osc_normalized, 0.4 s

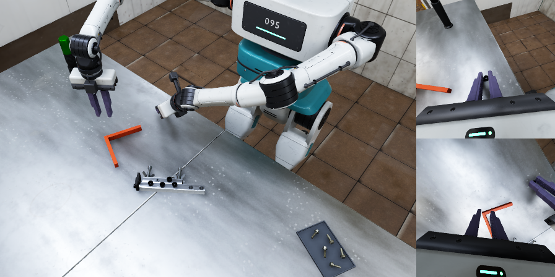R 534 -372 868, 0 0 -100, -55 83 0, 26. L 343 -296 780, -16 -69 -71, -97 23 0, 16. Base. Camera 1000 405 1723, -52 -38 -76, -60 80 1

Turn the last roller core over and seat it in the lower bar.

[-0.001, 0.052, 0.051, 0.048, -0.029, 0.007, 0.59, 0.006, -0.005, 0.073, 0.002, 0.010, 0.006, 0.85, 0.000, 0.000, 0.000]
